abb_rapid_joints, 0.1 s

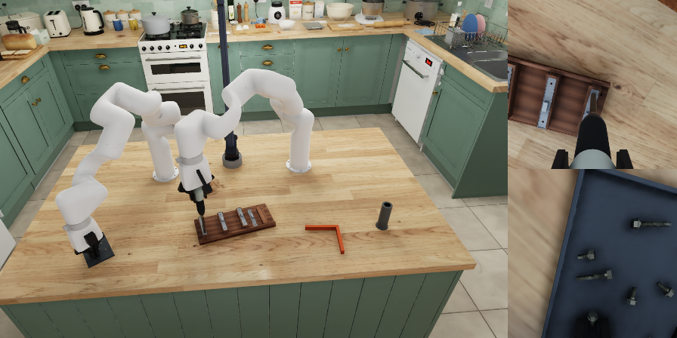R joints 14 35 -39 113 34 43 88, 554 -526 28, 1 1 -100, -73 68 0, 8. L joints 54 33 -13 70 7 78 70, 504 -113 237, 0 1 -100, 48 -87 -1, 34. Camera 1444 44 1028, -80 4 -60, 7 100 -3
T_ROB_R: MoveAbsJ [14.3,35.4,-38.7,113.1,33.8,42.7,88.2], vmax, fine, tool0;
T_ROB_R: g_MoveTo 8.0;
T_ROB_L: MoveAbsJ [53.9,33.5,-13.2,69.9,6.9,78.1,70.3], vmax, fine, tool0;
T_ROB_L: g_MoveTo 34.2;

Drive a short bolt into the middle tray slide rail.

T_ROB_R: g_MoveTo 9.0;
T_ROB_L: MoveAbsJ [53.9,33.5,-13.2,70.7,6.9,77.3,70.3], vmax, fine, tool0;
T_ROB_L: g_MoveTo 0.2;
